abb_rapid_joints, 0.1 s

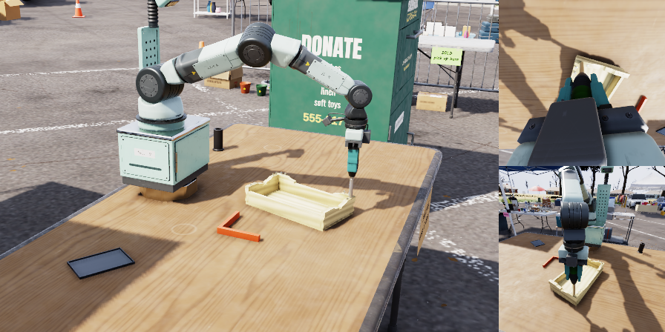R joints 6 62 29 66 -30 59 16, 616 63 167, 1 0 -100, 16 -99 0, 33. Camera 987 -1631 770, -37 87 -34, 92 39 2
MoveAbsJ [5.9,61.7,29.3,65.7,-30.4,59.2,16.1], vmax, fine, tool0;
g_MoveTo 33.0;

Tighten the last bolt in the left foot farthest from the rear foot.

MoveAbsJ [5.8,62.3,29.1,65.9,-30.4,58.6,16.3], vmax, fine, tool0;
g_MoveTo 0.1;
